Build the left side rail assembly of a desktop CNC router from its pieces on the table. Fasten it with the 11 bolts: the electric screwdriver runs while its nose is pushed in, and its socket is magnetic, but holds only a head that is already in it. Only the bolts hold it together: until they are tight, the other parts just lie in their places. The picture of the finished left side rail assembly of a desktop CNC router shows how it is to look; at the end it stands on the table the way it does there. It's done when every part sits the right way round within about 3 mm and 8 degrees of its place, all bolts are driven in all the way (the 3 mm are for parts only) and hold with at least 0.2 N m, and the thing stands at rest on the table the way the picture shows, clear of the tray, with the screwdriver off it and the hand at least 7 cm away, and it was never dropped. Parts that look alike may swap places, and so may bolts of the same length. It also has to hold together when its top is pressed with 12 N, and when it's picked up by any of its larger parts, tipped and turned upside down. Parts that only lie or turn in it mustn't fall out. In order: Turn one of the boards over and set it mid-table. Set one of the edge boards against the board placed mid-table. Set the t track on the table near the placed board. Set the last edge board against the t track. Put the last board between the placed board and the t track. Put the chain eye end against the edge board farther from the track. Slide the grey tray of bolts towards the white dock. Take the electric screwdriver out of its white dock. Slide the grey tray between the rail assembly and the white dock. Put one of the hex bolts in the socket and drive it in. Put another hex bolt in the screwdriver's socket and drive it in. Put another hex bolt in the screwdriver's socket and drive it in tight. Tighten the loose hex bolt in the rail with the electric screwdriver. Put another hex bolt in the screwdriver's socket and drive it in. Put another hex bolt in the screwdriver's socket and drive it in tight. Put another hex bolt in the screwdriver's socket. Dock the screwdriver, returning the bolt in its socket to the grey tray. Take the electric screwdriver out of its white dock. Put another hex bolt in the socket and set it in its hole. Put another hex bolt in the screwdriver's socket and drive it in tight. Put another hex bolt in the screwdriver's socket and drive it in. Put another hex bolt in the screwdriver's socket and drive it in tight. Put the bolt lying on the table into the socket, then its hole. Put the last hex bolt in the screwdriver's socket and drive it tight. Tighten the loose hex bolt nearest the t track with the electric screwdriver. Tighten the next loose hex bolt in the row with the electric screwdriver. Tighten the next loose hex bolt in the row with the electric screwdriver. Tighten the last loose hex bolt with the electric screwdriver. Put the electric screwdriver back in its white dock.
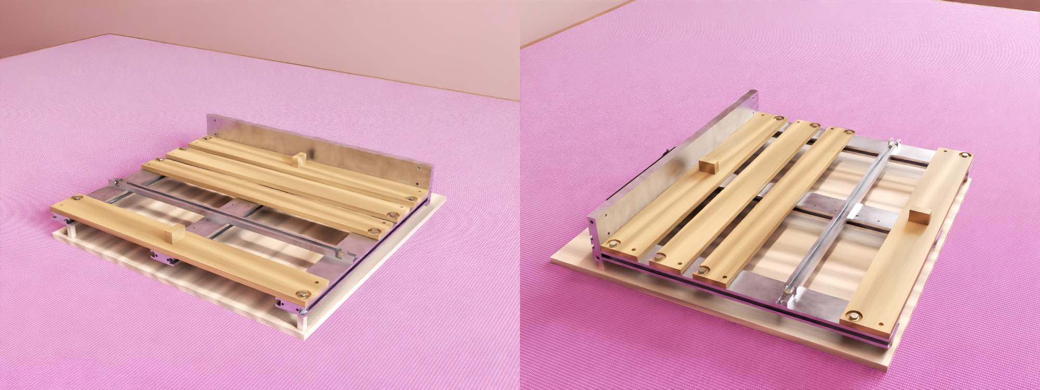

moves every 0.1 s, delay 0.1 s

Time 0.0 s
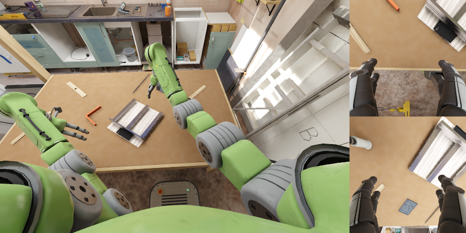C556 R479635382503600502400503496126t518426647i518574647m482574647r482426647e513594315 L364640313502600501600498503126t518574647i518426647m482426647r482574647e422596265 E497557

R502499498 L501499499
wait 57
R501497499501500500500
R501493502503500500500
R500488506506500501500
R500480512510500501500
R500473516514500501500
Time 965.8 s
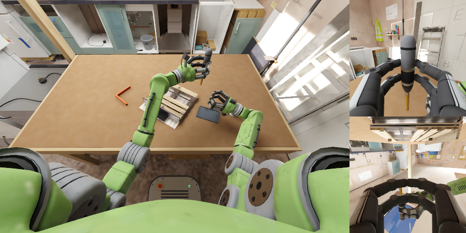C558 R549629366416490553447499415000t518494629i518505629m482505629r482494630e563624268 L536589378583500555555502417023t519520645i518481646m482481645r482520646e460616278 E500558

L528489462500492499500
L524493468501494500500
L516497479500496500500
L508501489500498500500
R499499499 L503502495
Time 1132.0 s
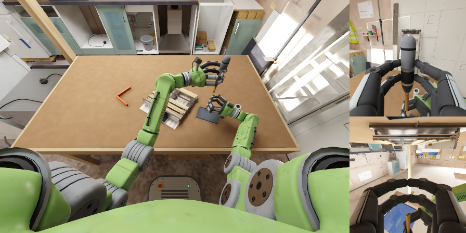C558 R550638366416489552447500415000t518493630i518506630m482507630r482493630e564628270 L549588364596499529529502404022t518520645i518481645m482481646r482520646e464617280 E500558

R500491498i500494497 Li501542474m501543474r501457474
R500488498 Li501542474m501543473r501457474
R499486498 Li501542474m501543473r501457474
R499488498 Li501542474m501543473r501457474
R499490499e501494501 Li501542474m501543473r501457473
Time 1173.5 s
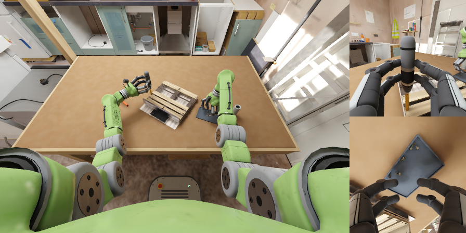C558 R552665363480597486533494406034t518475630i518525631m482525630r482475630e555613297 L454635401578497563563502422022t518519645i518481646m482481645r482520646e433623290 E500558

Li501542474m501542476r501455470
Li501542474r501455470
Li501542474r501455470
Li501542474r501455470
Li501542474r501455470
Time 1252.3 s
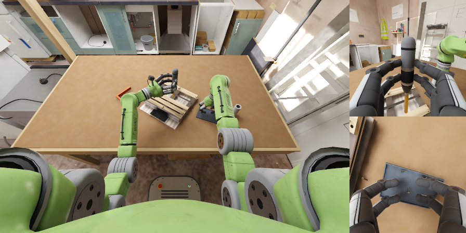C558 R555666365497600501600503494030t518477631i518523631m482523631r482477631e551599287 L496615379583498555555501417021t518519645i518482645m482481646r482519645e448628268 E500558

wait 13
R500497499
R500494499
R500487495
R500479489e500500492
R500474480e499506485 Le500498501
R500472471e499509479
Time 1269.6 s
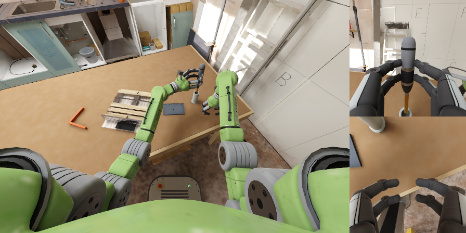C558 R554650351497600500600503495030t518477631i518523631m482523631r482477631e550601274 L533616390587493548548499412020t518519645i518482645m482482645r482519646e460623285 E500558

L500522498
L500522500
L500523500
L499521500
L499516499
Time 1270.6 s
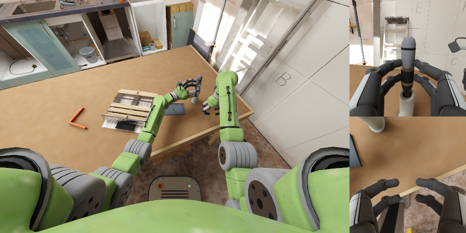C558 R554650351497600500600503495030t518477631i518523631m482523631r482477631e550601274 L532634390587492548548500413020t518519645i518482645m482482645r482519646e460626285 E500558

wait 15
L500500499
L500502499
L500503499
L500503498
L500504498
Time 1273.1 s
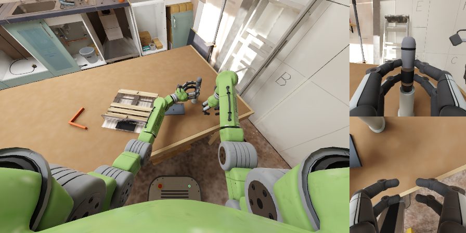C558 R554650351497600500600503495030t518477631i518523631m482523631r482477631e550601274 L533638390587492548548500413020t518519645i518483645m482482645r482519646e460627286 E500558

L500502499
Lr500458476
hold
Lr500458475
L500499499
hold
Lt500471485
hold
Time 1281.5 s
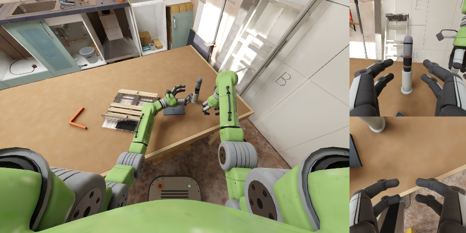C558 R555650351497600500600503495030t518477631i518523631m482523631r482477631e550601275 L517640381587497548548500412059t518538646i518464646m482463647r482537646e454632274 E500558

L511499505t500506501i500490502m500490502r500510502
L507499502
L503499500t500522506
hold
hold
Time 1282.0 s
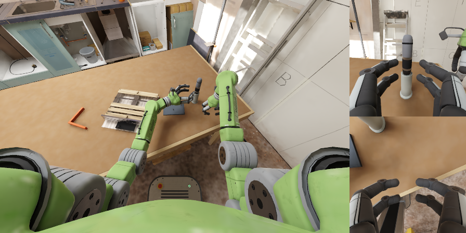C558 R554650351497600500600503495030t518477631i518523631m482523631r482477631e550601274 L522640383588499548548500412049t518534646i518469646m482468646r482532646e455630277 E500558

hold
hold
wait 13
L501499500t500495500i500505500m500505500r500495500
L504499501
L507499503500500501500t500495500
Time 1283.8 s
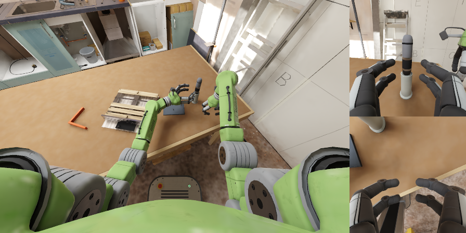C558 R554650351497600500600503495030t518477631i518523631m482523631r482477631e550601275 L522640384588499548548500412051t518534647i518467646m482466646r482534646e455630278 E500558

L510498506i500504500m500504500r500496500
L512497507500499501500t500495499i500507499m500507499r500493499
L513499507499499501500t500495499i500507499m500507499r500493499
L514499508499500501500t500501500i500499500m500499500r500501500
L514500508499500502500t500502501i500496501m500496501
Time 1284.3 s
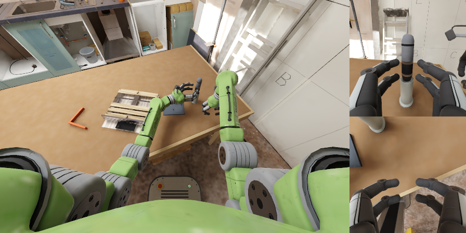C558 R554650351497600500600503495030t518477631i518523631m482523631r482477631e550601274 L528640387588501548548500412036t518527646i518475646m482475646r482525646e458628281 E500558

L512500507
L508499504t500501500
L504499502
L501500500
L500499499
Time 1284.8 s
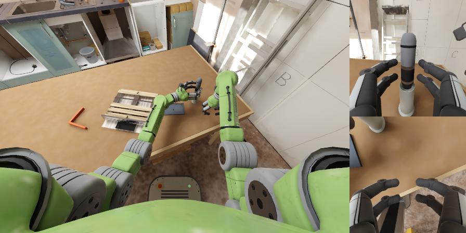C558 R554650351497600500600503495030t518477631i518523631m482523631r482477631e550601274 L533640390588502548548501412044t518530646i518471647m482470647r482529646e460626286 E500558

Lt500498500i500502500m500502500r500498500
Lt500495500i500505500m500505500r500496500
hold
Lt500495500i500505500m500505500r500496500
Lt500495500i500505500m500505500r500496500
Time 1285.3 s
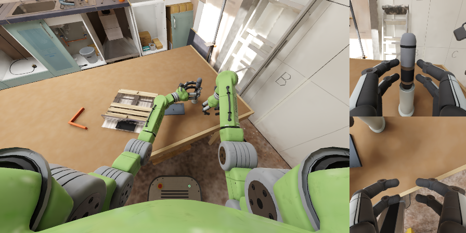C558 R554650351497600500600503495030t518477631i518523631m482523631r482477631e550601274 L533640390588502548548501412035t518526646i518475647m482474647r482526646e461626286 E500558

Lt500495500i500505500m500505500r500496500
Lt500495500i500505500m500505500r500496500
Lt500501500i500500499m500501500r500496501
Lt500499499i500501499m500502499r500501500
Lt500495499i500507498m500507498r500496499
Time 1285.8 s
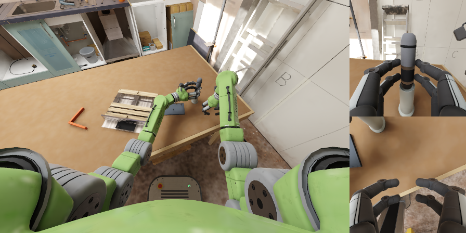C558 R554650351497600500600503495030t518477631i518523631m482523631r482477631e550601274 L533640390588502548548501412029t518523647i518478647m482478647r482522647e461626286 E500558

Lt500493498i500509498m500508497r500494497
Lt500494499m500508498r500494498
Li500507498
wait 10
Lt500495498
hold
hold
hold
hold
hold
hold
hold
Lt500491497i500512497m500513496r500489497
Lt500481492i500527489m500527488r500474489
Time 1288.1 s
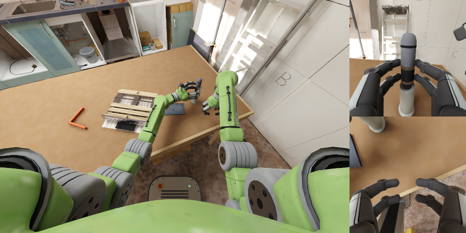C558 R554650351497600500600503495030t518477631i518523631m482523631r482477631e550601274 L533640390588502548548501412027t518521646i518479646m482479647r482521646e461626286 E500558

Lt500470485i500541477m500541477r500461478
Lt500467483i500544473m500545473r500457474
Li500544473
Lm500544472
Lt500469483r500459475
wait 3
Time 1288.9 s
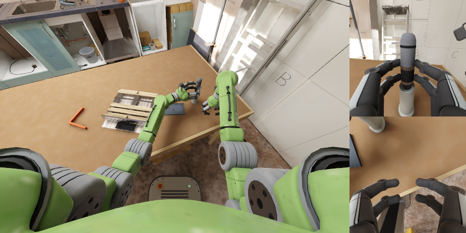C558 R554650351497600500600503495030t518477631i518523631m482523631r482477631e550601274 L533640391588502548548501412024t518519645i518480646m482480646r482519645e460626286 E500558

hold
hold
hold
Lt500469484
hold
hold
hold
hold
hold
hold
Li500545472
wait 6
L499497499
L499493499
L499485500
L498476500
L499468500m500545472
L500463500
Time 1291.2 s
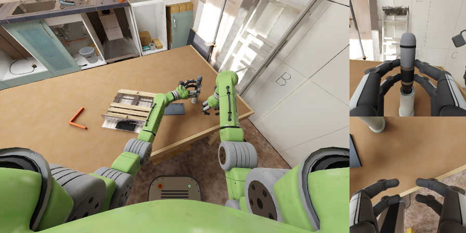C558 R554650351497600500600503495030t518477631i518523631m482523631r482477631e550601274 L533635391588503548548500412024t518519645i518480646m482480646r482519645e460625285 E500558

L500462499
L499461499
L494464498
L486473496501499500500
L475483492501498499500
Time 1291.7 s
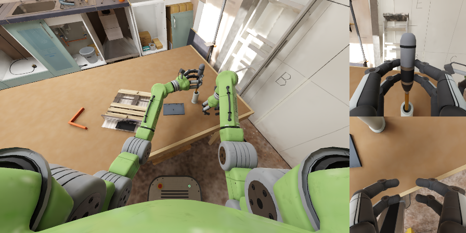C558 R554650351497600500600503495030t518477631i518523631m482523631r482477631e550601274 L532616391588503548548501412024t518519645i518480646m482480646r482519645e460621286 E500558

L465492488501498499500
L458497485501497499500
L455501484501497498500t500470484
L455503484501498498500
L456504486501498499500
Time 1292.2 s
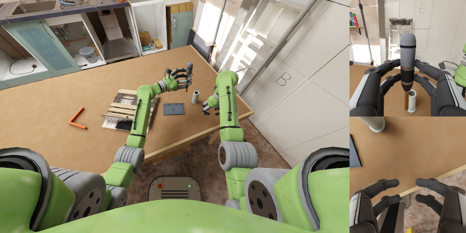C558 R555650351497600500600503495030t518477631i518523631m482523631r482477631e550601274 L514612385585501553553501415023t518519645i518480646m482480646r482519645e453624276 E500558

L463503488501498499500
L475502492
L486501495500499499500
L494499497
hold
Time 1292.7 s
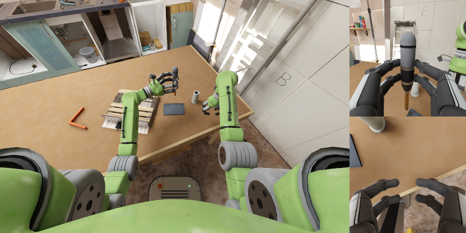C558 R555650351497600500600503495030t518477631i518523631m482523631r482477631e550601275 L497614380583499555555501417023t518519645i518480646m482480646r482519645e449627269 E500558

L500499499
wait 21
Lt500470485
hold
hold
hold
hold
hold
hold
Lr500459476
hold
hold
hold
hold
hold
hold
hold
R500499494
R500499487e500507491
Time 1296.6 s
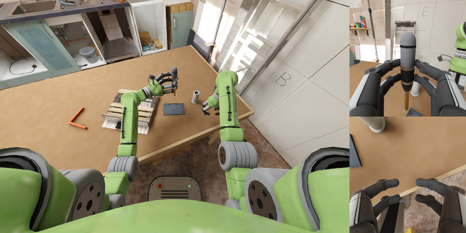C558 R555650351497600500600503495030t518477631i518523631m482523631r482477631e550601274 L496614380583499556556501417023t518519646i518480646m482480646r482519645e449627269 E500558

R501499478 Le500497501
R502499470e499514477
R501498472 Le500496500
R500502478e499514486
R499499489 Le500496501
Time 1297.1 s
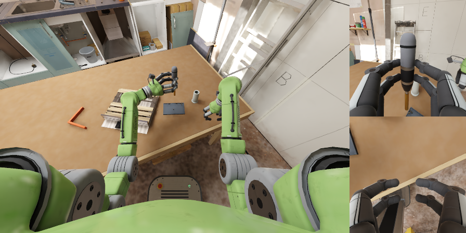C558 R555649340497600501600503495030t518477631i518523631m482523631r482477631e550605264 L496613380583499555555500417023t518519646i518480646m482480646r482519645e449626269 E500558

Re500505500 Li500545471
R500498499
hold
hold
hold
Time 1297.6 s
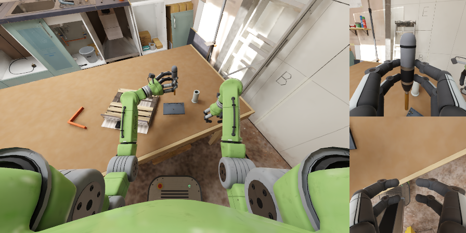C558 R555648337497600501600503495030t518477631i518523631m482523631r482477631e549606262 L496612380583499556556501417023t518519646i518480646m482480646r482519645e449626269 E500558

Lm500545471
B500498504
B502493517
B505488531
B506486537
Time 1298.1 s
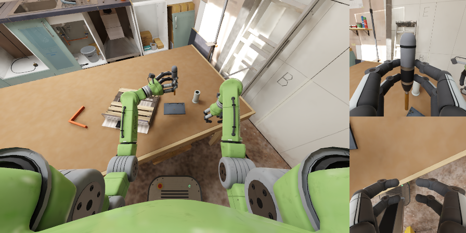C557 R555648337497600500600503495030t518477631i518523631m482523631r482477631e550606263 L497612380583499556556501417023t518519646i518480646m482480646r482519645e449626270 E500558

B504488529
B502493516
B501494515
B502490527
B503485538
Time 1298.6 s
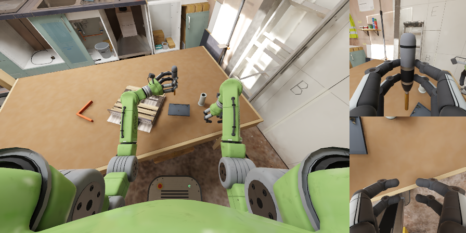C558 R555648337497600500600503495030t518477631i518523631m482523631r482477631e549606262 L496612380583499556556501417023t518519646i518480646m482480646r482519645e448626269 E500558

B503486534
B502492519
B501495513
B501491522
B502486535
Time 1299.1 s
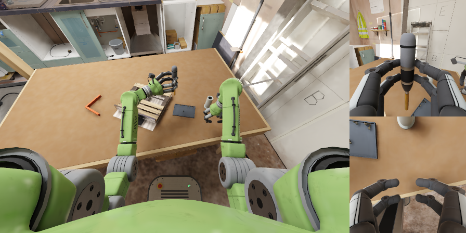C558 R554648337497600500600503495030t518477631i518523631m482523631r482477631e548606262 L496613380583499556556501417023t518519646i518480646m482480646r482519645e447626269 E500558

B502485536
B501490523
B501494513
B501493518
B501487531
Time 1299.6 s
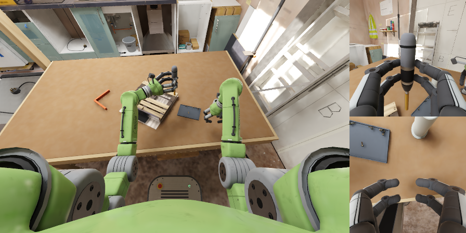C558 R554648337497600500600503495030t518477631i518523631m482523631r482477631e548606262 L496612380583499556556501417023t518519646i518480646m482480646r482519645e447626269 E500558

B500485537
R502500499 B500488529
hold
hold
hold
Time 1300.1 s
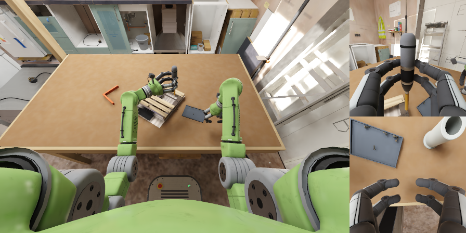C557 R554648337497600500600503495030t518477631i518523631m482523631r482477631e548606263 L496612380583499556556501417023t518519646i518480646m482480646r482519645e447626269 E500558

hold
hold
hold
hold
hold
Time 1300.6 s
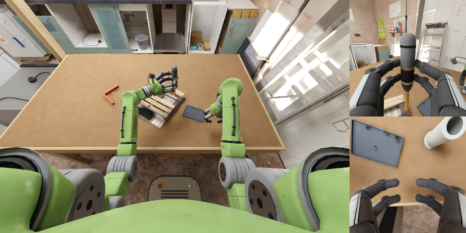C558 R555648337497600500600503495030t518477631i518523631m482523631r482477631e550606262 L496612380583499555556501417023t518519646i518480646m482480646r482519645e449626269 E500558

hold
hold
hold
hold
hold
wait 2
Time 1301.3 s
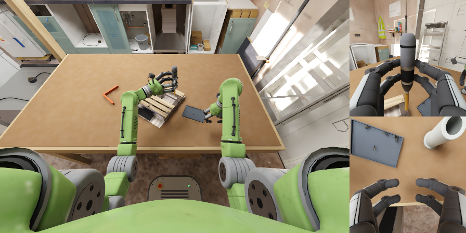C558 R555648337497600500600503495030t518477631i518523631m482523631r482477631e549606262 L496612380583499556556501417023t518519646i518480646m482480646r482519645e449626269 E500558

hold
hold
hold
hold
Lt500471485
hold
hold
hold
hold
hold
hold
hold
hold
hold
hold
hold
hold
hold
hold
Lt500471486
hold
hold
hold
hold
hold
hold
hold
hold
hold
hold
hold
hold
hold
Li500545470
hold
hold
Li500545471
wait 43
R497500501
R494502505
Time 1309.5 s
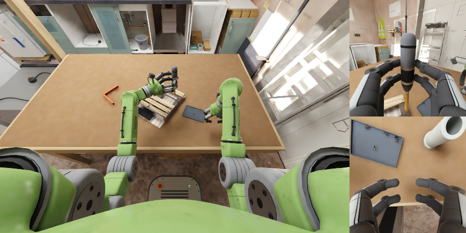C558 R555648337497600500600503495030t518477631i518523631m482523631r482477631e549606262 L496612380583499556556501417023t518519646i518480646m482480646r482519645e449626269 E500558

R488506513
R481510522e496507522
R476513531500501500500 Le500500501
R473516537
R471515537501501500500
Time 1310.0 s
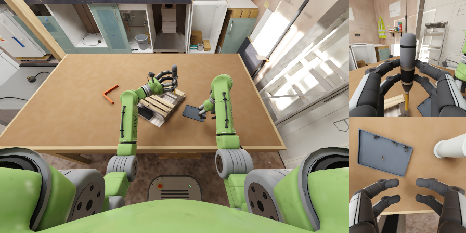C558 R547651347497600499600503495030t518477631i518523631m482523631r482477631e548607272 L496611380583499556556500417023t518519646i518480646m482480646r482519645e449625269 E500558

R471515533
R475513528
R481514522
R488513515502501501500
R494509507
